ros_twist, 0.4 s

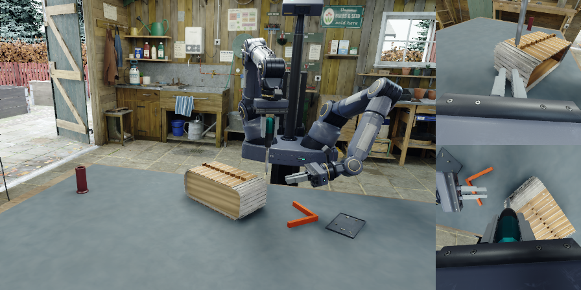R 550 -85 315, 3 2 -100, 36 -93 -1, 31. L 545 0 150, 24 -94 -24, -97 -25 1, 10. Base. Camera 1608 -47 567, -94 -20 -28, -21 98 3

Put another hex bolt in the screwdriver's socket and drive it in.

right_twist: {linear: {x: -0.022, y: -0.227, z: -0.007}, angular: {x: 0.06, y: -0.15, z: -0.01}}
right_gripper: {position: 0.000}
left_twist: {linear: {x: 0.032, y: 0.166, z: -0.071}, angular: {x: 1.02, y: 0.28, z: 0.10}}
left_gripper: {position: 0.010}
cmd_vel: {linear: {x: 0.000, y: 0.000}, angular: {z: 0.000}}
